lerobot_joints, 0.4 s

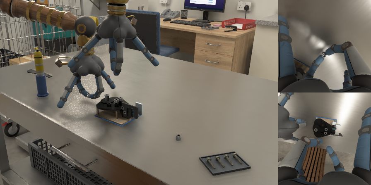R joints 43 63 -106 111 61 -85 -162, 543 -86 185, -3 3 -100, -57 -82 -1, 25, tips 0 -22 179, 144 0 159, 0 22 179, -146 0 157. L joints 41 49 -109 90 48 -76 -29, 576 97 17, 0 0 -100, 0 100 0, 14, tips 0 17 162, 140 0 163, 0 -17 162, -136 0 166. Torso joints 512. Base. Camera -151 -767 488, 71 59 -37, 64 -77 1
{"right_j1.pos": 42.7, "right_j2.pos": 63.2, "right_j3.pos": -105.9, "right_j4.pos": 111.4, "right_j5.pos": 61.4, "right_j6.pos": -84.9, "right_j7.pos": -161.6, "right_grip.pos": 13, "right_thumb_x.pos": 0.0, "right_thumb_y.pos": -22.1, "right_thumb_z.pos": 179.3, "right_index_x.pos": 144.2, "right_index_y.pos": -0.1, "right_index_z.pos": 159.3, "right_middle_x.pos": 0.0, "right_middle_y.pos": 22.4, "right_middle_z.pos": 179.3, "right_ring_x.pos": -146.1, "right_ring_y.pos": -0.1, "right_ring_z.pos": 157.4, "left_j1.pos": 41.2, "left_j2.pos": 49.2, "left_j3.pos": -108.5, "left_j4.pos": 90.1, "left_j5.pos": 47.7, "left_j6.pos": -75.8, "left_j7.pos": -29.1, "left_grip.pos": 7, "left_thumb_x.pos": 0.0, "left_thumb_y.pos": 16.9, "left_thumb_z.pos": 162.2, "left_index_x.pos": 139.7, "left_index_y.pos": 0.2, "left_index_z.pos": 163.1, "left_middle_x.pos": -0.3, "left_middle_y.pos": -16.7, "left_middle_z.pos": 161.7, "left_ring_x.pos": -135.7, "left_ring_y.pos": -0.1, "left_ring_z.pos": 165.9, "t1.pos": 512.3, "forward.pos": 0.0, "left.pos": 0.0, "turn_left.pos": 0.0}

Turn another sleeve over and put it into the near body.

{"right_j1.pos": 42.7, "right_j2.pos": 66.1, "right_j3.pos": -99.1, "right_j4.pos": 113.9, "right_j5.pos": 69.8, "right_j6.pos": -89.4, "right_j7.pos": -160.2, "right_grip.pos": 13, "right_thumb_x.pos": 0.0, "right_thumb_y.pos": -21.2, "right_thumb_z.pos": 179.3, "right_index_x.pos": 146.2, "right_index_y.pos": -0.1, "right_index_z.pos": 157.3, "right_middle_x.pos": 0.0, "right_middle_y.pos": 22.6, "right_middle_z.pos": 179.3, "right_ring_x.pos": -146.1, "right_ring_y.pos": -0.1, "right_ring_z.pos": 157.5, "left_j1.pos": 46.8, "left_j2.pos": 51.3, "left_j3.pos": -104.7, "left_j4.pos": 95.5, "left_j5.pos": 56.5, "left_j6.pos": -77.5, "left_j7.pos": -31.4, "left_grip.pos": 6, "left_thumb_x.pos": 0.0, "left_thumb_y.pos": 16.1, "left_thumb_z.pos": 161.9, "left_index_x.pos": 140.0, "left_index_y.pos": 0.3, "left_index_z.pos": 163.0, "left_middle_x.pos": -0.2, "left_middle_y.pos": -15.8, "left_middle_z.pos": 161.8, "left_ring_x.pos": -134.4, "left_ring_y.pos": -0.1, "left_ring_z.pos": 166.6, "t1.pos": 512.1, "forward.pos": 0.1, "left.pos": 0.0, "turn_left.pos": 0.0}
